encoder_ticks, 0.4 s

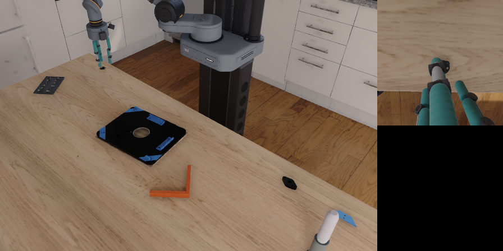R joints 55 13 49 100 -9 36 -125, 291 -492 803, 0 0 -100, 73 -68 0, 49. Torso joints 743. Base. Camera 1121 883 1651, -56 -52 -64, -68 73 0
2677,2200,2610,3183,1945,2456,625,49,743,0,0,2048

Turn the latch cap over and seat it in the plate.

2668,2208,2639,3189,1956,2416,656,49,743,0,0,2048
